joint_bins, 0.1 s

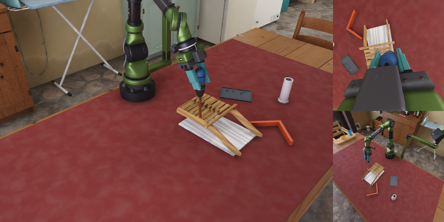R joints 14 -1 2 112 2 54 -36, 412 -40 246, 44 11 -89, 5 -99 -10, 41. Camera 985 -755 771, -59 56 -58, 69 73 1

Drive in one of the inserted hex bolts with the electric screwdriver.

128 128 128 128 128 128 128 2
